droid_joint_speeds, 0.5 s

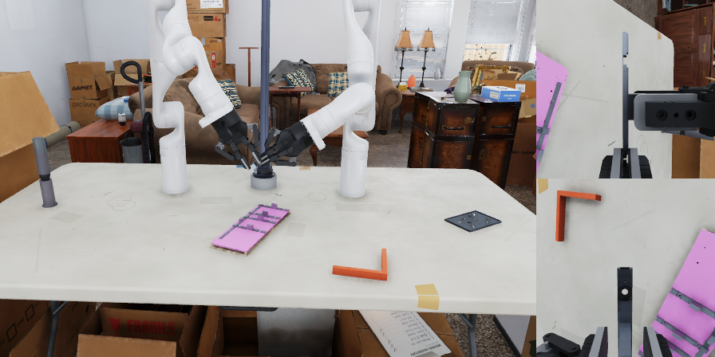R joints 20 23 -1 97 -36 54 -1, 466 -10 251, -1 52 -85, 0 -85 -52, 26. L joints 15 24 9 127 -88 58 59, 424 25 237, 14 -84 -52, 0 -53 85, 3. Camera 1581 91 585, -94 -4 -33, -5 100 0

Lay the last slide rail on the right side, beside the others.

[0.00, 0.00, 0.00, 0.00, 0.00, 0.00, 0.00, 1.00, 0.00, 0.00, 0.00, 0.00, 0.00, 0.00, 0.00, 1.00]
